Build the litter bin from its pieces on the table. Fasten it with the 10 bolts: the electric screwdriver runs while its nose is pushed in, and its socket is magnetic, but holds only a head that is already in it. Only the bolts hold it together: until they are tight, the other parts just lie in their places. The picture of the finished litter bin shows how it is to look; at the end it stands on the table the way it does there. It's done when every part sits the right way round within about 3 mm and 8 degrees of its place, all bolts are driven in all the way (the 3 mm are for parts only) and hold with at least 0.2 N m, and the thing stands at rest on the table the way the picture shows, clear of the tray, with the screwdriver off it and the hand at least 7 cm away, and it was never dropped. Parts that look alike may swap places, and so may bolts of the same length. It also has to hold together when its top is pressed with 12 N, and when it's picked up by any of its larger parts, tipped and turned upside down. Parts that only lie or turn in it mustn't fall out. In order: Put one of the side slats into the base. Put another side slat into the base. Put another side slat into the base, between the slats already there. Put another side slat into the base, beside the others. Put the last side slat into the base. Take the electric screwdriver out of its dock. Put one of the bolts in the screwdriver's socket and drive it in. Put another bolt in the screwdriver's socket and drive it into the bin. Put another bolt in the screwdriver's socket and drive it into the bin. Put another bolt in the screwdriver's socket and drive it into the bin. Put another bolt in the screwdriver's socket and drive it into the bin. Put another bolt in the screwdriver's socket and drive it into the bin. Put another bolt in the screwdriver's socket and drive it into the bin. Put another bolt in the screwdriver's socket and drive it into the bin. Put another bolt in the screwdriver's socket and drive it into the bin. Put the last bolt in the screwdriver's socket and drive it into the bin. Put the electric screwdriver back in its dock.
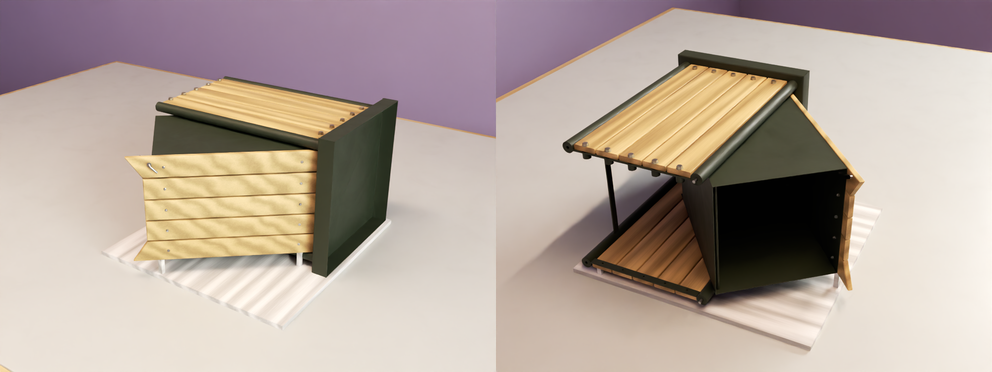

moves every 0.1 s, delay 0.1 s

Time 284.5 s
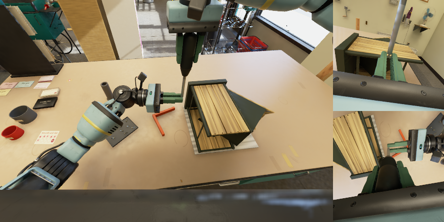C552 R513549334500600500401500488036e579514298 L514587334600500499499500400009e416601273 E500552

R502498499 L484506500
R507499496 L473511500500500502500
R513500493 L464515498499500507500
R522499488e525496492 L458519493499500518500
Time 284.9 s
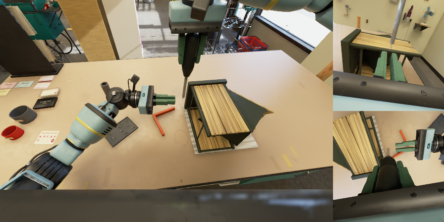C552 R516550333500600500401500488036e580514297 L505591334600502499499500400009e412601270 E500552

R531498483e534490486 L455523489498500528500e450470499
R537498480 L453523488498499531500
R541505478 L452528487496499532500
R541497479e540501479 L451519492498499532500
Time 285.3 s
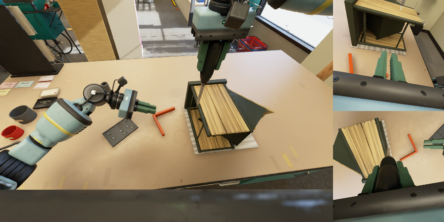C552 R530550326500600500401500488036e594513293 L485601329591542499501496400009e392591268 E500552

R541500479 L450524491498499533500
R539500479 L450523490498498532500
R538499479 L450521489499498532500
R538501480 L449523488499498533500
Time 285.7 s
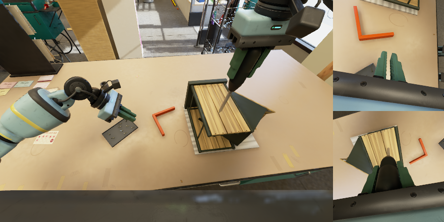C552 R549549315500600500401500488036e615515280 L460611324556583499507494400009e378574267 E500552

R538500480e531506472 L449522488499498533500
R536500480 L450522488499497533500
R530500482 L455523488499497530500
R521501487 L466529491499498521500
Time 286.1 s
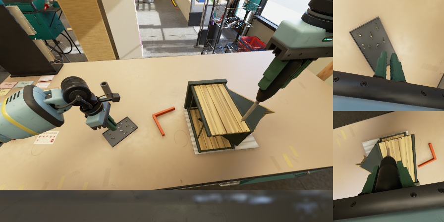C552 R563550308500600500401500488036e625518271 L441620319516599500513498401009e376570267 E500552

R512500493 L478532495500500512500
R505499498 L489527498500500506500
L497517499
L501508500
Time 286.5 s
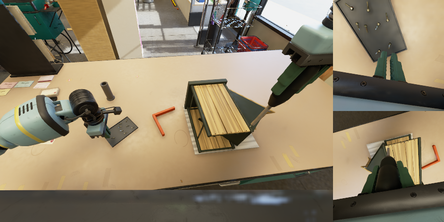C552 R568551305500600500401500488036e630520266 L433632317500600499515499401009e376572266 E500552

hold
hold
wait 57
R500500499 L500501500
R500503499 L501506501
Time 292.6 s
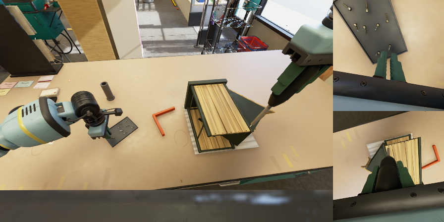C552 R568551305500600500401500488036e630520266 L433633317500600499515500401009e376573266 E500552

R501506500 L501510501
R501509501 L501512501
R500510501 L501511501
R499508500 L501509501
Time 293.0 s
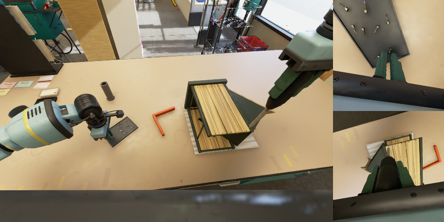C552 R568554305500600500401500488036e631522266 L433637317500600499515499401009e377574266 E500552

R499506500 L501506500
R499503499
R499501498 L500501500500500500491
R500500498
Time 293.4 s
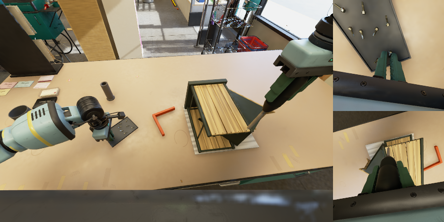C552 R568557305500600500401500488036e631523266 L434639318500600499515499401009e378575266 E500552

R501499498
R502499499
R502499501
R500500502
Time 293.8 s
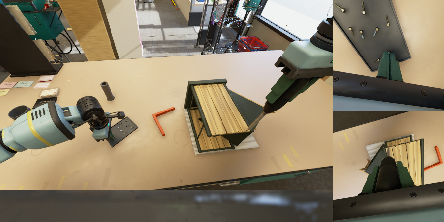C552 R568557304500600500401500488036e631523265 L434639318500600499515499401002e378575266 E500552

R498500502
R497499500
R498500498
R500500497
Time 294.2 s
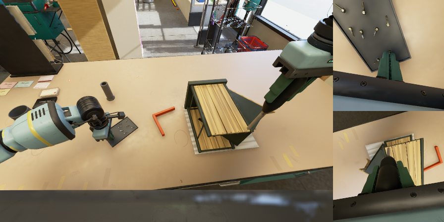C552 R568557305500600500401500488036e631523266 L434639318500600499515499401002e378575266 E500552

R502500498
R502500500
R501500501
R499500501
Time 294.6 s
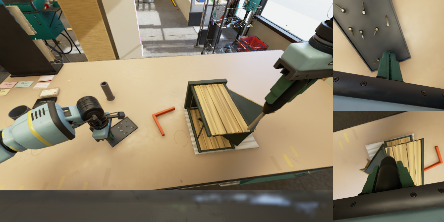C552 R568558304500600500401500488036e631524265 L434639318500600499515499401002e378575266 E500552

R498500501
R498500500
hold
R500500499
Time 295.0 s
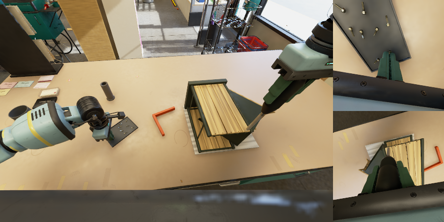C552 R568558305500600500401500488036e631524266 L434639318500600499515499401002e378575266 E500552

R501500500
hold
hold
hold
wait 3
